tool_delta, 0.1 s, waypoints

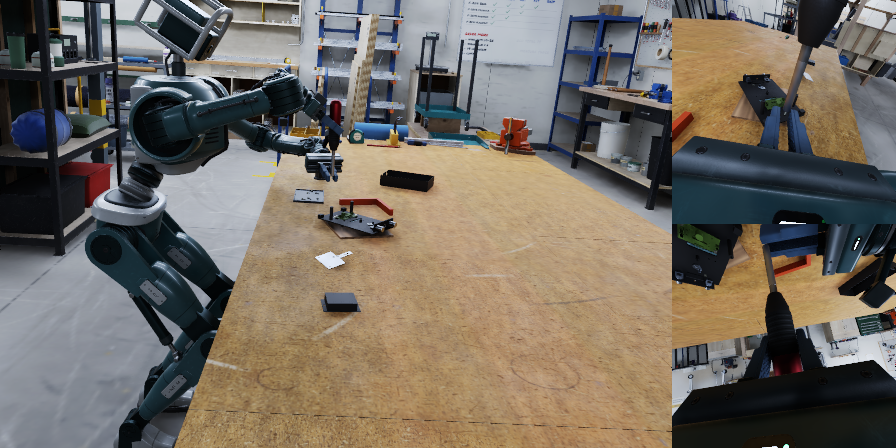R 20 259 1751, 78 60 15, -19 0 98, 34. L 12 405 1761, 27 24 -93, -96 0 -28, 12. Base. Camera 511, 2 30 95, 100 -6 0

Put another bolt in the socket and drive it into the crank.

R486486497501500501467 L500499490502505500499 B500500500
